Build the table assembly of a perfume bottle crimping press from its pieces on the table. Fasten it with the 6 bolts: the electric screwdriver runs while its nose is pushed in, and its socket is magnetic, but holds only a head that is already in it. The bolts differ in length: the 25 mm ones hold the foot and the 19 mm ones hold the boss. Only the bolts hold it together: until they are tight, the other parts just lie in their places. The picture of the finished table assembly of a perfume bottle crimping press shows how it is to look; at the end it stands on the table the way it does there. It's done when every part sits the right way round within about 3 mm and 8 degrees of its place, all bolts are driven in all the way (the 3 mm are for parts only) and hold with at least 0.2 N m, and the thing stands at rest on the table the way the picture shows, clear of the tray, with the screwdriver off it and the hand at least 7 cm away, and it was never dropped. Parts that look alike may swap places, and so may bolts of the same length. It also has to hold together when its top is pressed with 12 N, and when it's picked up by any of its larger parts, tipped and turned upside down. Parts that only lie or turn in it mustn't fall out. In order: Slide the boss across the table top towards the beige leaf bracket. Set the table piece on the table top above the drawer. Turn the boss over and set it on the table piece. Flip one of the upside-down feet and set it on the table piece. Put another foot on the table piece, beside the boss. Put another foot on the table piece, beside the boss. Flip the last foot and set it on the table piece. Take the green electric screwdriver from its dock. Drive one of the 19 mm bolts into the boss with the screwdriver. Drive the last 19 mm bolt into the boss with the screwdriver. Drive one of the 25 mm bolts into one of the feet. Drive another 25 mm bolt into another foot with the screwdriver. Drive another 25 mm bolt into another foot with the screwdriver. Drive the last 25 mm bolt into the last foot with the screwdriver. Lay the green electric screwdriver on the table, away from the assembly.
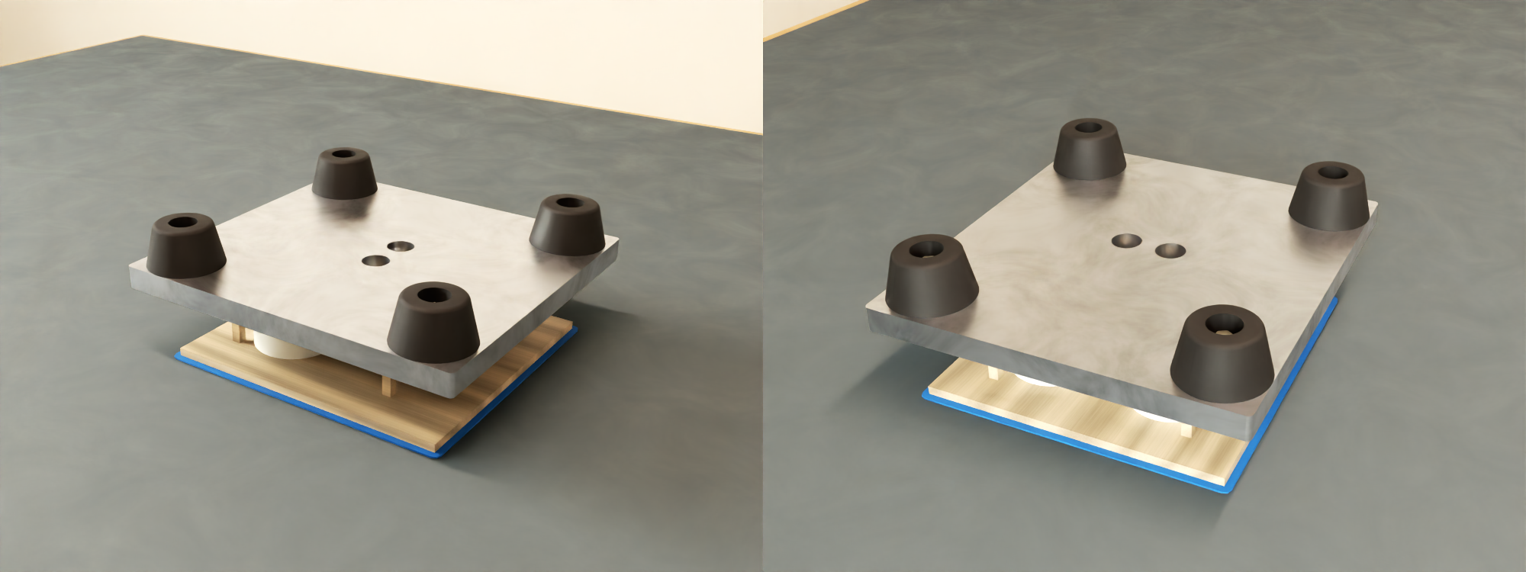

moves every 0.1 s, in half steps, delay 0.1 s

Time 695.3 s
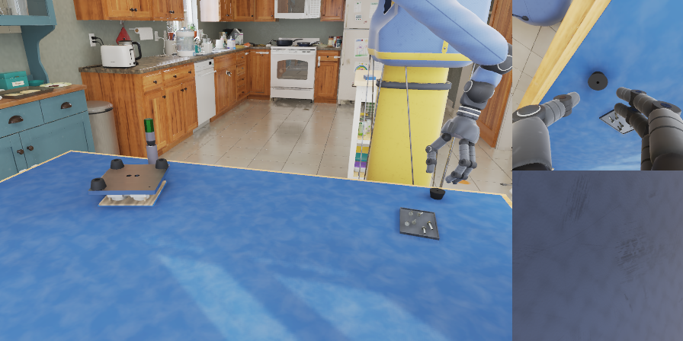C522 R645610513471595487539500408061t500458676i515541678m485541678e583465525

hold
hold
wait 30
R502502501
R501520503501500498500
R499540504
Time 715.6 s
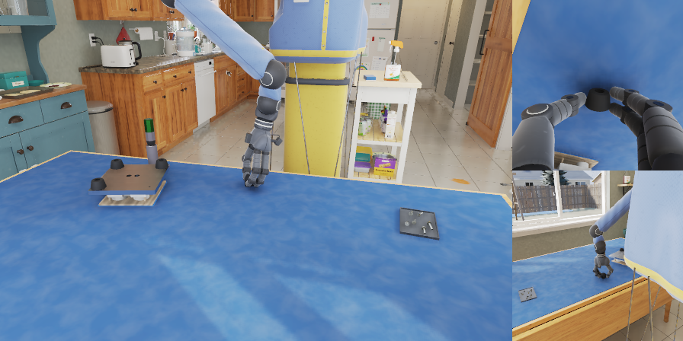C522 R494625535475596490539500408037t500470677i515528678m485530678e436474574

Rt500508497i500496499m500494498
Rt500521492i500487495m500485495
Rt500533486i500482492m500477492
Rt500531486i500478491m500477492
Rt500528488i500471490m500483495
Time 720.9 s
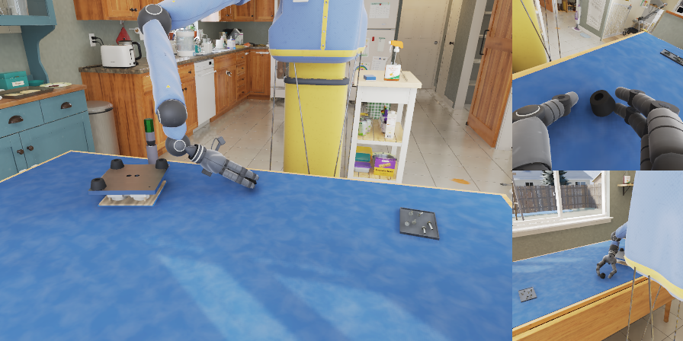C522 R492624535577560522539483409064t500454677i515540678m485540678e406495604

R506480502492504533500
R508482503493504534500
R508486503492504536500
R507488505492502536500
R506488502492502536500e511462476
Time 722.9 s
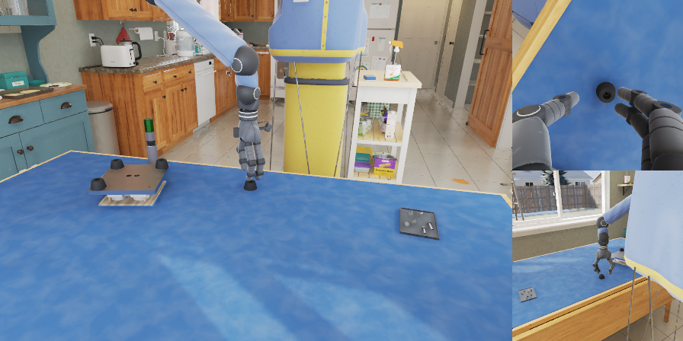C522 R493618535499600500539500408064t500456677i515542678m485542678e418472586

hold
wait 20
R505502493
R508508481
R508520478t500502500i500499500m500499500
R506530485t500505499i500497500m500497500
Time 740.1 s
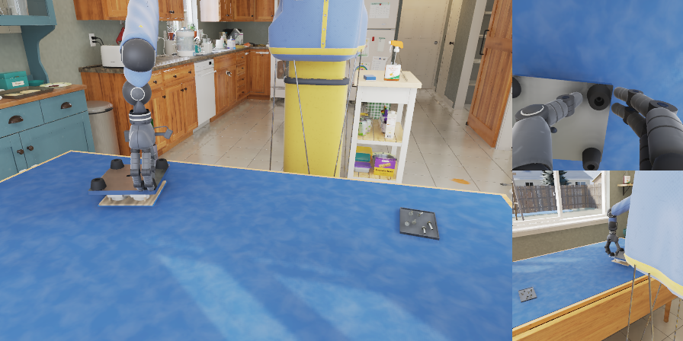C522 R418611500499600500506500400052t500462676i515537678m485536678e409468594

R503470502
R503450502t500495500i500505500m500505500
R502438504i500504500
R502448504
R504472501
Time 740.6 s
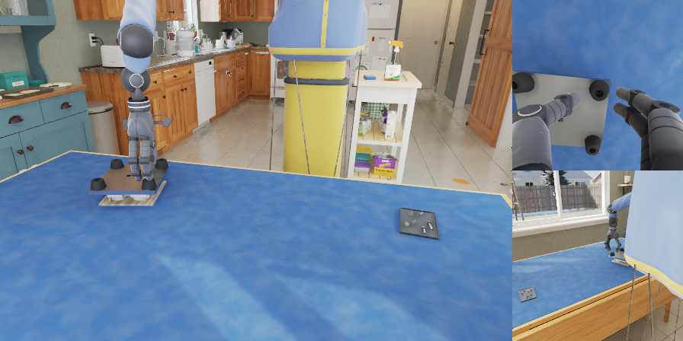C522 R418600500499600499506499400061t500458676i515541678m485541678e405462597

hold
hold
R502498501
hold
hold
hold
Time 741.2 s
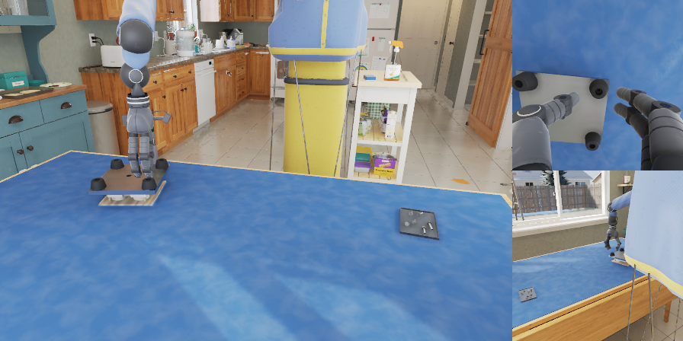C522 R418599500499600500506500400061t500457676i515541678m485541678e406462597

hold
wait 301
B502497500
B509488500
B517478500
B524469500
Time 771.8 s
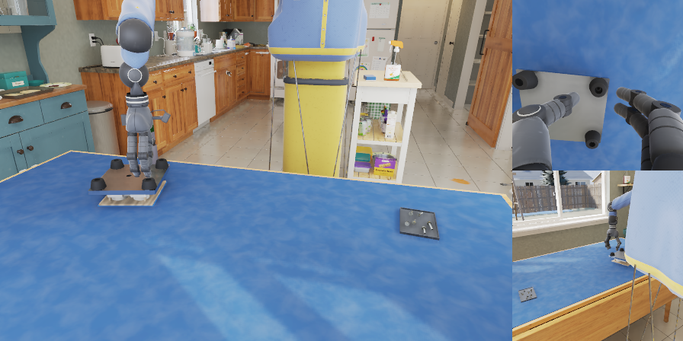C522 R415598498499600500506500400061t500457676i515541678m485541678e400462594

B528463501
B529461501
B528463500
B524469500
B517477500
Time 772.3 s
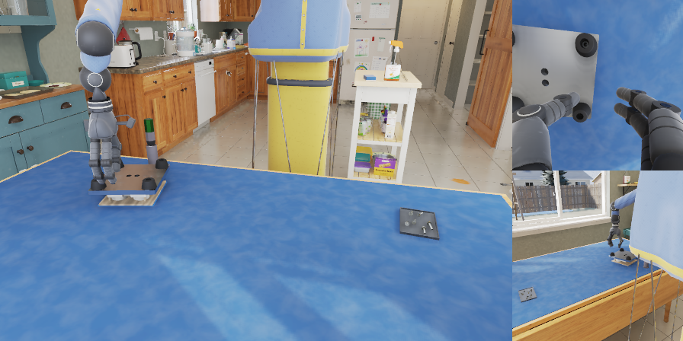C522 R391600489500600500506500400061t500457676i515541678m485541678e378462585

B509488500
hold
hold
hold
hold
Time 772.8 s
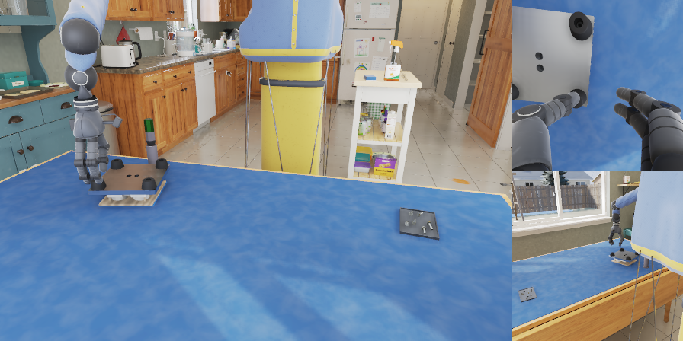C522 R388599487499600500506500400061t500457676i515541678m485541678e374462584

hold
hold
hold
hold
hold
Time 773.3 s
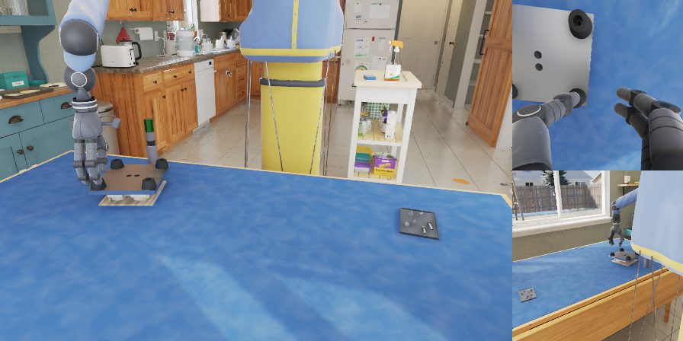C522 R387600487500600500506500400061t500457676i515541678m485541678e375462584

hold
hold
hold
hold
hold
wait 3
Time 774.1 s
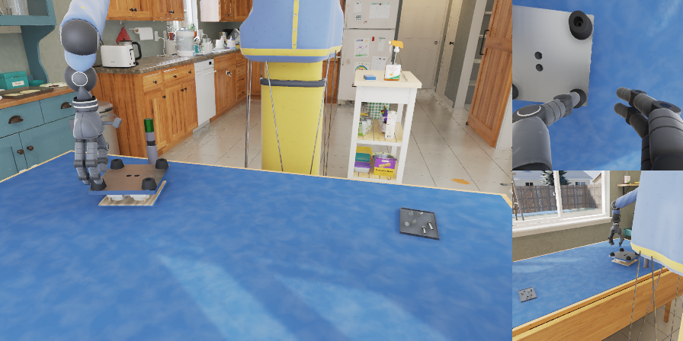C522 R387599487499600500506500400061t500457676i515541678m485541678e375462584

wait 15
R501496506499500497500t500496500i500503500m500504500
R489494526498502489500
R472494551496504478500t500496500i500504500m500504500
R456494574497506466500t500495500i500505500m500505500
R450492587495508458500
R449492591495508455500e428524611
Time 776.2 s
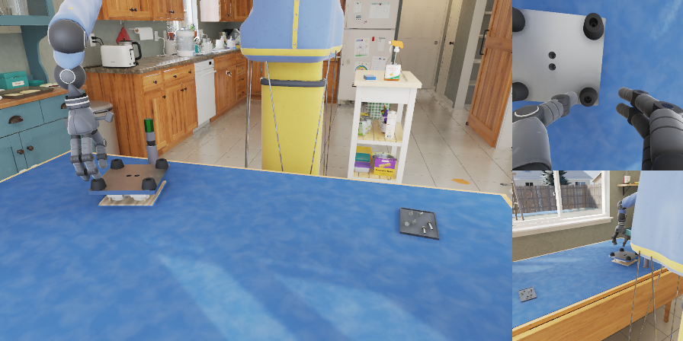C522 R381599498518598498503497400072t500452676i515546678m485546678e359465603

R451494592493508454500
R455492593494508452500i500501500
R456490596494510452500e462532590
R462494598494510452500
R462496600494510449500
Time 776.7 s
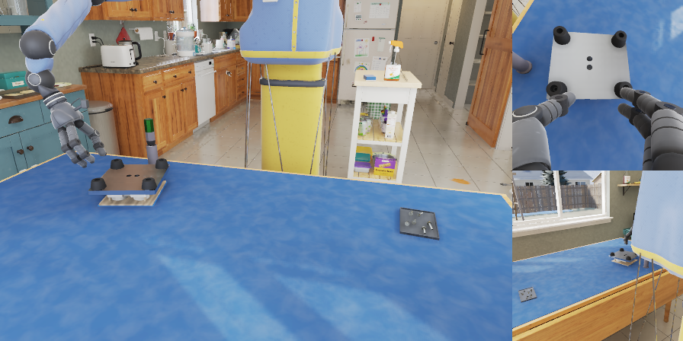C522 R369597522555583489492493401075t500450676i515548678m485548678e345471631

R467502604494508449500
R470498603494508449500
R481498601494510449500
R492498599494510449500
R507498592493508454500e498546549
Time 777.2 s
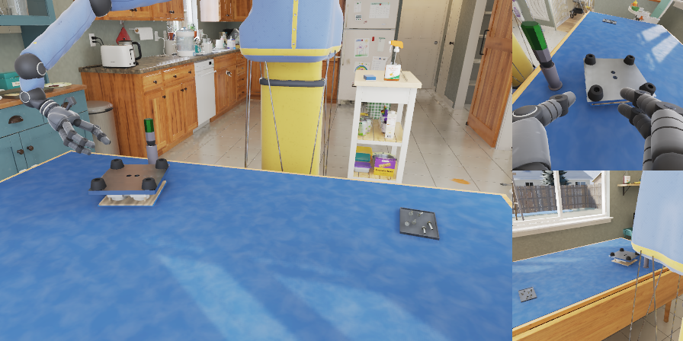C522 R362596549584550480480493402076t500450676i515548678m485548678e341482651

R520500587493508457500e497540557
R530500576496506463500
R534498560497506473500e503536553
R538500548496504478500
R537498545498504479500
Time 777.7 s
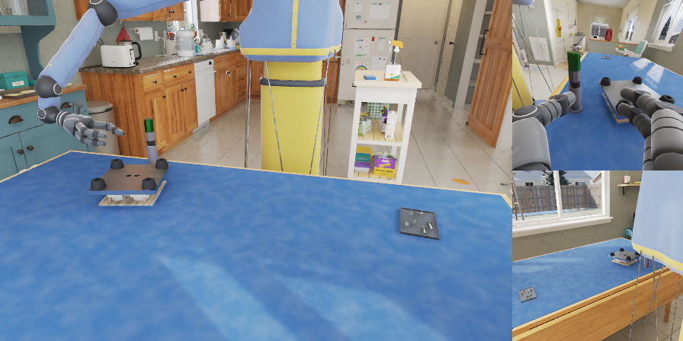C522 R368596568594521473473496404076t500450676i515548678m485548678e340489668

R539498539498504482500
R538496536497504483500
R541496536497504483500
R538502533499504484500
R530512528499502487500
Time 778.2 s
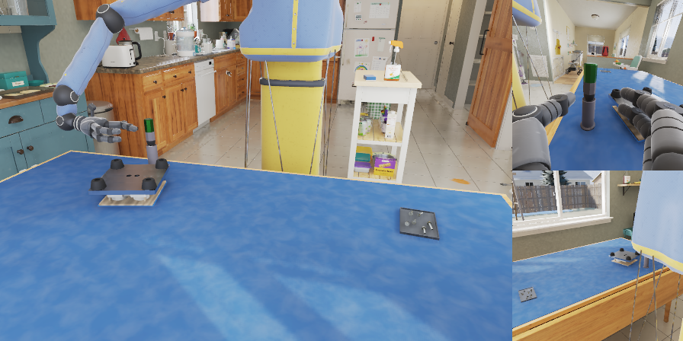C522 R378595578595506470470499405076t500450676i515548678m485548678e342498681

R520514516498502492500
R512506508
hold
R502496501
hold
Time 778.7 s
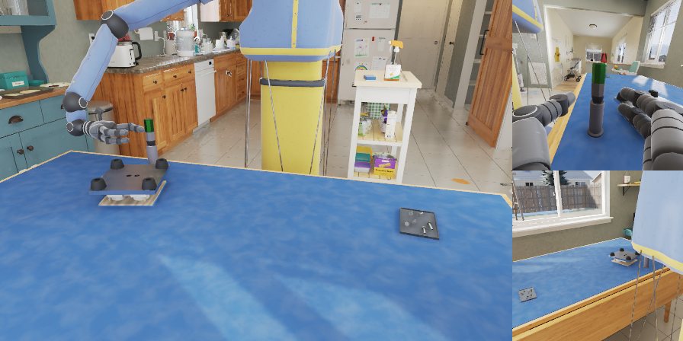C522 R381598581595501469469500405076t500450676i515548678m485548678e343501683

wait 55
Rt500501500i500499500m500499500
R510498500500502500500t500503500i500498500m500498500
R517498500498508499500t500506500i500495500m500495500e506518531
R520498502498510499500t500501500i500499500m500499500
R520498502500512500500t500501500
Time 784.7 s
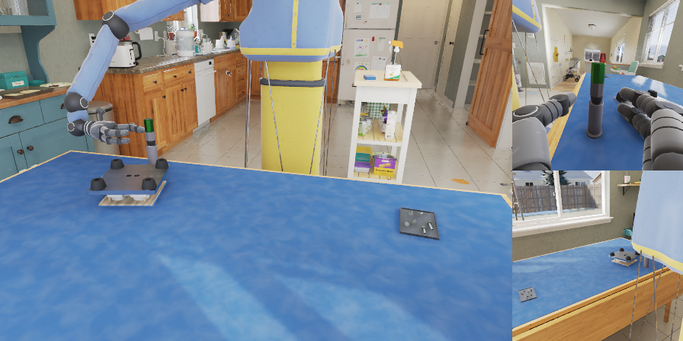C522 R383598580594500466466500406070t500454676i515546678m485545678e344503688

R524500500501514498500i500499500m500500501
R524500500499514497500i500499500m500499500
R524498500498514499500e514524546
R523498499498514499500
R526498498498516499500t500501500i500499500m500499500
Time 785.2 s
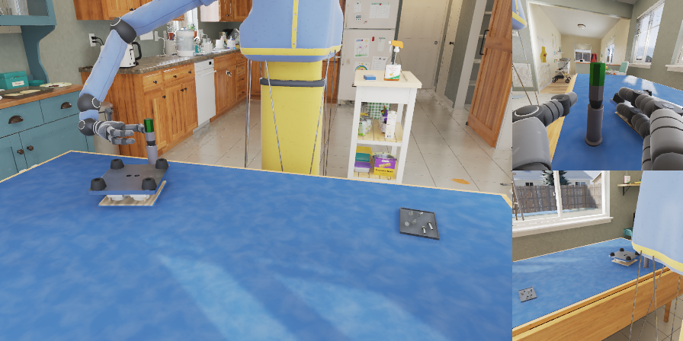C522 R389598579589499455455500411069t500453676i515545678m485545678e348508701

R531498494498516499500t500505500i500497500m500497500
R532496493500514500500t500507500i500495500m500495500e514520532
R532496488501508498500t500508499i500493499m500494499
R532498486t500506499m500495499
R531498483498502499500t500507499i500493500m500493500
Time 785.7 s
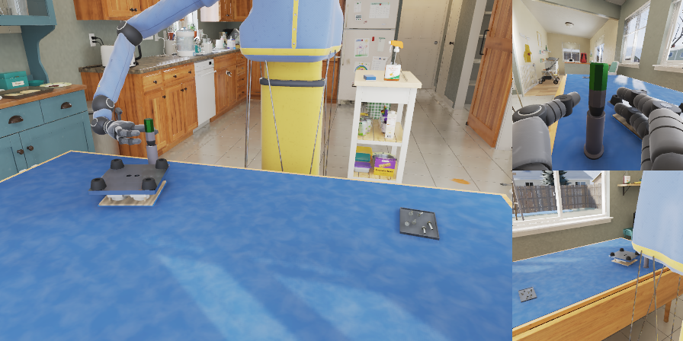C522 R396598576584498446446500416057t500461676i515540677m485540677e351513708

R525496485t500506499i500494500m500494500
R513496495t500498501i500500501m500500501
hold
R503498502
hold
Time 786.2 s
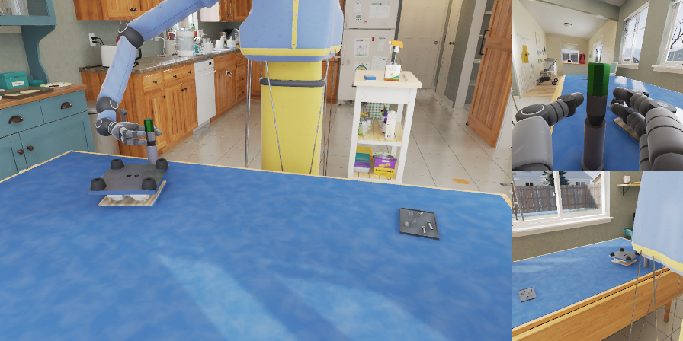C522 R400598574584498446446500416052t500462676i515536678m485537678e352514708

hold
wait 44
Rt500507500i500493500m500493500
Rt500512500i500488500m500488500
Rt500512500i500488500m500488500
Rt500512500i500488500m500488500
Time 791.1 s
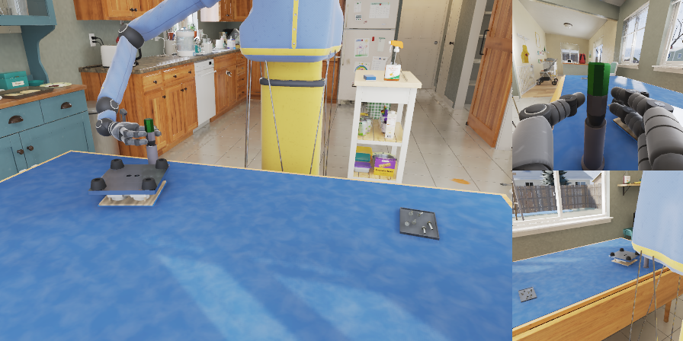C522 R400598574584498446446500416034t500471677i515528678m485528678e352514708

Rt500502500i500498500m500498500
Rt500509496i500494497m500494497
Rt500521491i500485494m500486494
Rt500530486i500477491m500478491
Ri500478492
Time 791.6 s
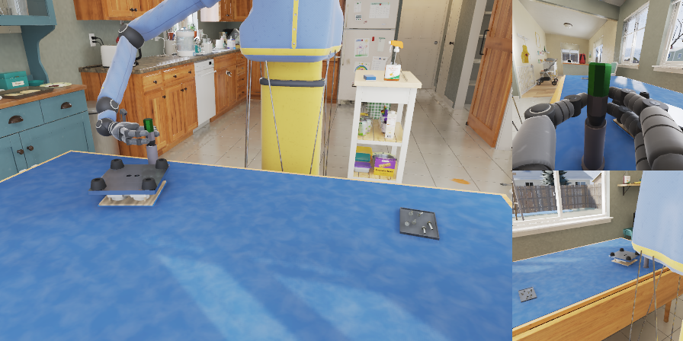C522 R400598574584498446446500416026t500475676i515524677m485523677e352515708

Rt500529487i500477492m500478492
hold
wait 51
R502484501
R500458500
R502430501
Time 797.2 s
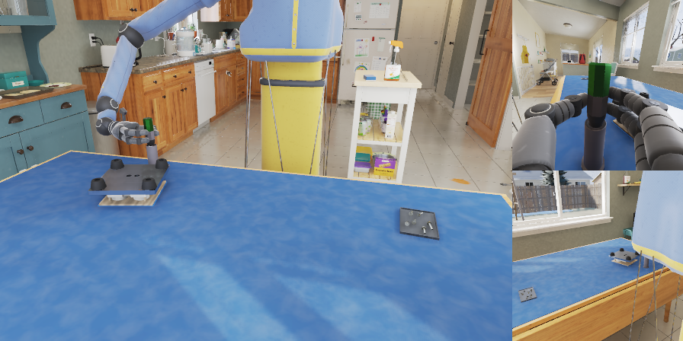C522 R400595574584498446446500416026t500475676i515524677m485523677e351513710

R503412502e482446522
R505408503
R501406503
R509420497500500500500
R533440487
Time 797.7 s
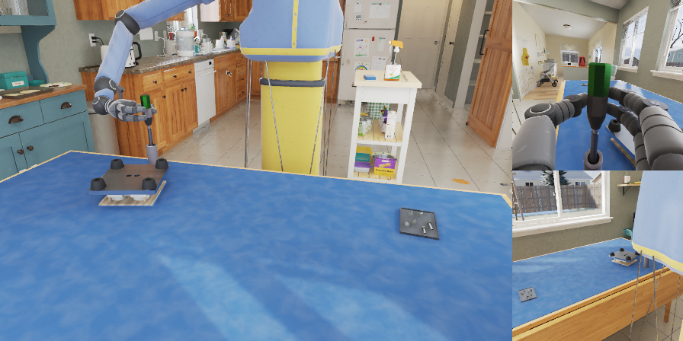C522 R400572574584499446446500416026t500475676i515524677m485523677e346497715

R558466476
R572484467
R578496464e511546481
R580498465
R564498474
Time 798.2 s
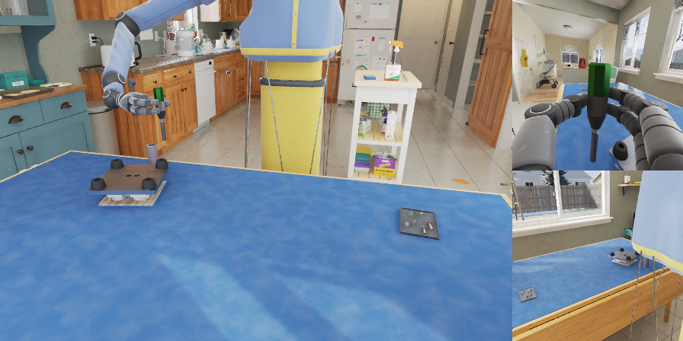C522 R418568565584498446446500416026t500475676i515524677m485523677e348504712

R535498488
R510498500
hold
hold
hold
hold
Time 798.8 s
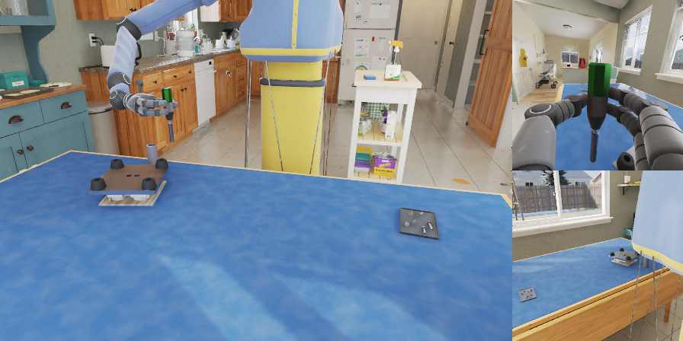C522 R422569563584498446446500416026t500475676i515523677m485523677e349507711

hold
hold
hold
hold
hold
hold
hold
hold
Ri500477491
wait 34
B500503500
B500512500
B501524500
B501535500
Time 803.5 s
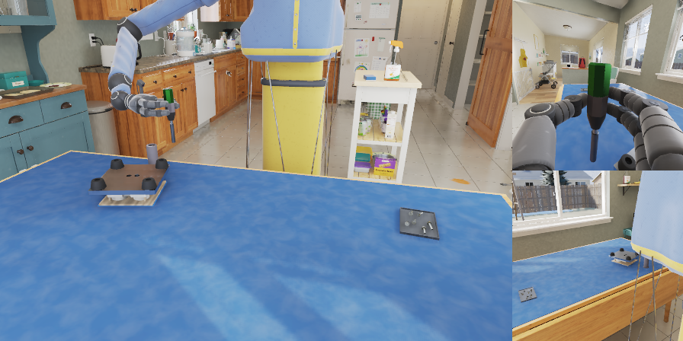C522 R427569562584498446446500416026t500475676i515523677m485523677e354507710

B501545500
B501553499
B502560499
B502564500
B501566500
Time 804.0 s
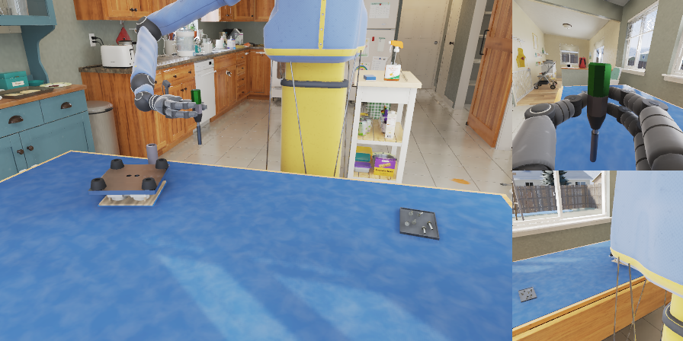C522 R455568554584498446446500416026t500475676i515523677m485523677e382507702

B501566500
B502562500
B502556500
B501549500
B500540500
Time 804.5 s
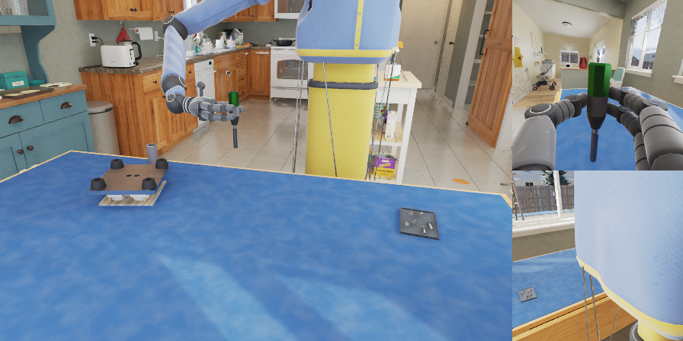C522 R486569545584498446446500416026t500475676i515523677m485523677e412507693

B500529500
B501517500
hold
hold
hold
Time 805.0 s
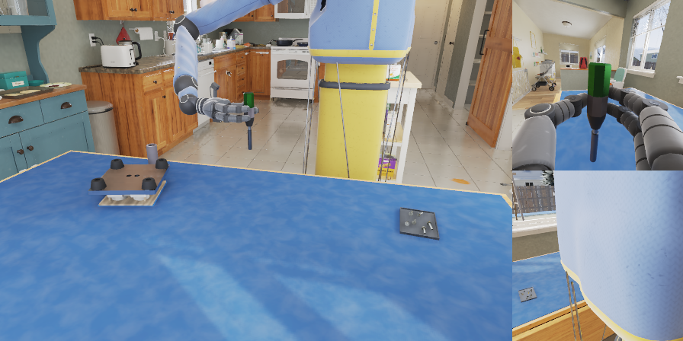C522 R493569542584498446446500416026t500475676i515523677m485523677e420507691

hold
hold
R507494500
hold
hold
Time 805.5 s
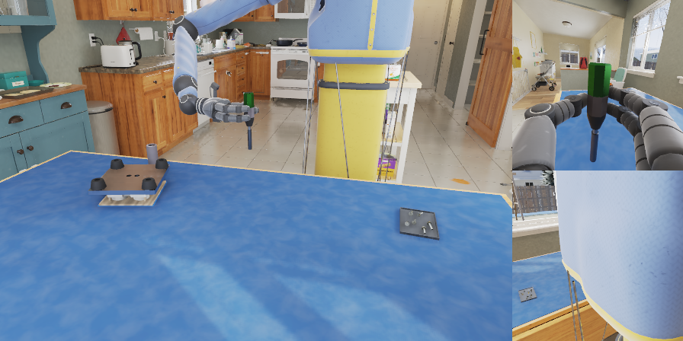C522 R494568542584498446446500416026t500475676i515523677m485523677e420507691

hold
hold
hold
hold
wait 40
R514500490492502509500
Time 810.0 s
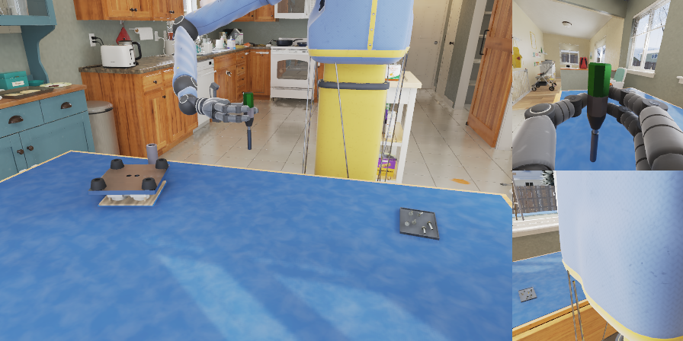C522 R493569542584498446446500416026t500475676i515523677m485523677e420507691

R529506472482504519500
R543512455473504528500
R552516446468504536500
R557516442464502541500
R554516443463500543500
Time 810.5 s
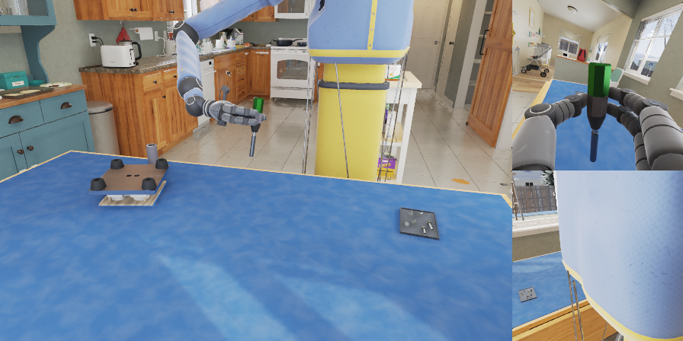C522 R503573532582505443447470421026t500475676i515523677m485523677e422515682

R551516443463496543500
R549516444465492544500
R549516444465488544500
R545516446466486542500
R546514447467484541500
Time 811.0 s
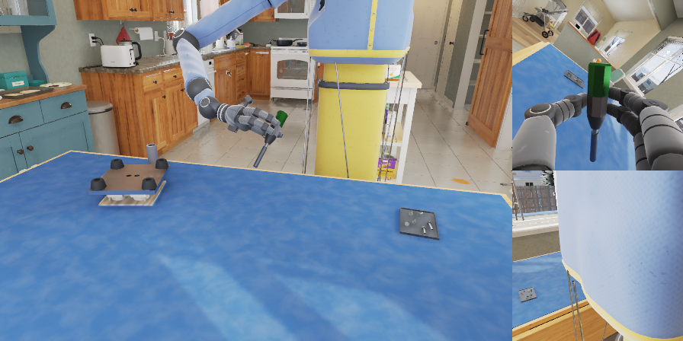C522 R516579516582517445472428436026t500475676i515523677m485523677e424523665

R544510447467482541500i500478492
R544508450467478541500
R545508453467476541500
R542510453468476539500e507494412
R540510452469474537500
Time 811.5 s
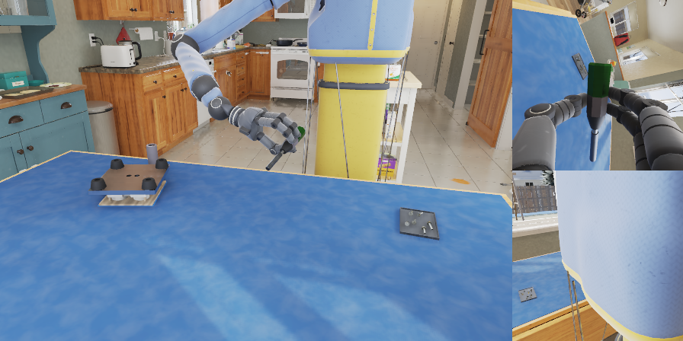C522 R528584502583531453512408462025t500475676i515523677m485523677e427525643

R539510454469472537500
R540512457468470536500
R540510460469470534500
R540508460470468533500
R540506460470468533500
